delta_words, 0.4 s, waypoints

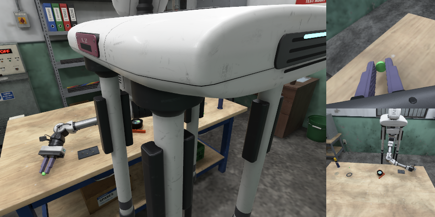R -589 637 684, -7 50 -86, -100 0 7, 18. Base. Camera 678, -1 42 91, 100 2 0

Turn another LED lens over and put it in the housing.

R right 1 up 1 tipaway 0 close 17 B500500500
